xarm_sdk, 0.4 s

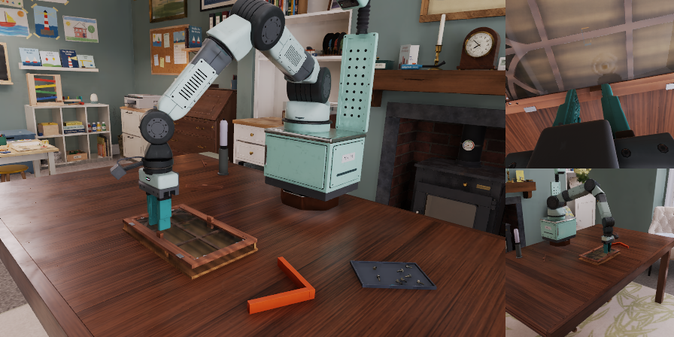R 548 -37 66, 1 0 -100, 2 100 0, 31. Camera 949 650 395, -70 -67 -25, -70 71 3
arm.set_servo_cartesian([547.6, -37.0, 65.5, -180.0, 0.4, 178.7])
arm.set_gripper_position(276)

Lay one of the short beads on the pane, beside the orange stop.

arm.set_servo_cartesian([490.1, -108.7, 79.2, -179.8, 0.3, 176.5])
